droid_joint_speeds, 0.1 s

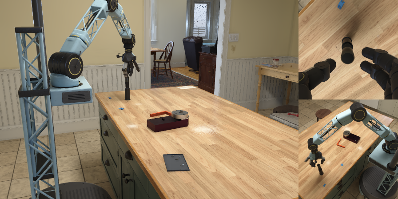R joints -40 42 13 86 -8 51 7, 557 581 969, -1 5 -100, 68 73 3, 49, tips 0 -37 176, 30 35 178, 0 35 178, -30 124 157. Torso joints 506. Camera -14 -1526 1362, 32 91 -26, 94 -33 0

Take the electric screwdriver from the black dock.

[-0.03, 0.16, -0.03, 0.05, -0.03, -0.21, 0.03, 0.67, 0.000, 0.000, 0.000, 0.000, 0.000, 0.000, 0.000, 0.000, 0.000, 0.000, 0.000, 0.000, 0.000]
